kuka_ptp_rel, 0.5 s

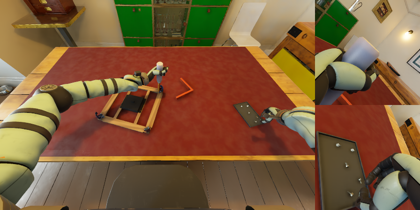R joints -11 64 16 111 60 -77 71, 407 -540 41, 1 -1 -100, 83 -56 1, 2, tips 15 29 91, 15 50 91, 5 36 62. L joints 78 38 -84 73 43 33 106, 597 -62 179, -24 -97 2, -97 24 -6, 0, tips 31 -54 86, 16 -29 62, 4 -27 61. Torso joints 192. Base. Head 0 46. Camera 170 -2 538, 54 0 -84, 0 -100 0

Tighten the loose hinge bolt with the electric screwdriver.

R: PTP_REL {A1 1.74, A2 -1.25, A3 -2.46, A4 -1.09, A5 -2.09, A6 -1.74, A7 3.75}
R: GRIP(1.3)
L: SET_middle({middle_x 0.3, middle_y 0.0, middle_z -1.0})
